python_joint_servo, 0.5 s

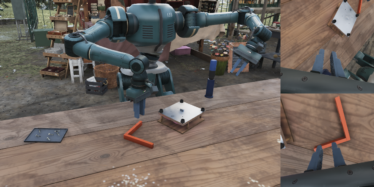R joints 79 48 -90 95 -99 82 16, 482 -235 94, 0 0 -100, 53 -85 0, 23. L joints 109 69 -117 101 -51 65 -25, 440 261 203, 0 -58 -82, -70 -58 41, 16. Torso joints 376. Base. Camera 1269 -522 557, -86 31 -41, 34 94 0
right.servo_j([1.370, 0.830, -1.574, 1.660, -1.719, 1.430, 0.283])
right.gripper.move(0.023)
left.servo_j([1.906, 1.205, -2.044, 1.765, -0.897, 1.127, -0.436])
left.gripper.move(0.016)
torso.move(0.376)
base.move(0.000, 0.000, 0.000)

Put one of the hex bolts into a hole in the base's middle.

right.servo_j([1.353, 1.131, -1.574, 1.737, -1.693, 1.394, 0.210])
right.gripper.move(0.020)
left.servo_j([1.909, 1.206, -2.031, 1.765, -0.898, 1.141, -0.427])
torso.move(0.371)
